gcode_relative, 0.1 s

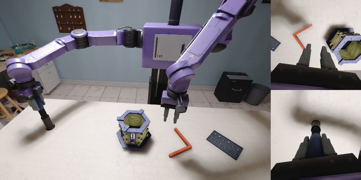R 453 -667 171, 0 1 -100, -100 -7 0, 35. L 484 -2 218, -1 0 -100, -12 -99 0, 29. Base. Camera 889 -95 620, -82 -12 -56, -15 99 1

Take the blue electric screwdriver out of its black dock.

T1 G91 G1 X-1.1 Y0.6 Z1.0 A0.0 B0.0 C0.0 S24.6
T2 G91 G1 X-0.3 Y1.4 Z-1.2
